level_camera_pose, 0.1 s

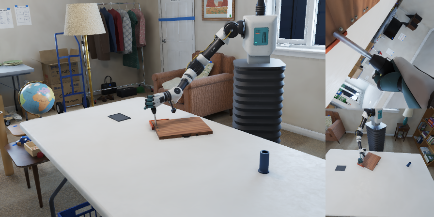R -144 540 1867, -98 12 14, -14 2 -99, 0, tips 35 64 103, 20 38 68, 6 37 67, -9 34 62, -23 34 57. Base. Camera 692, -1 29 96, 100 4 0
R464635717402512514486502401000t500500500i500500500m500500500r500500500l500500500 B500500500

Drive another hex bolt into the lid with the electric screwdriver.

R460638716404524515486509401000t499501499i501509490m500508489r500509489l500509494
